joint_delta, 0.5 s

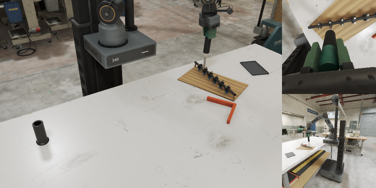R joints -47 26 101 8 45 141, 375 370 236, 2 18 -98, 99 -16 -1, 30. Torso joints 525. Base. Camera 1267 -544 732, -71 42 -57, 51 86 -1

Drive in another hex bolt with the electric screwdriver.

R500498501500503500470
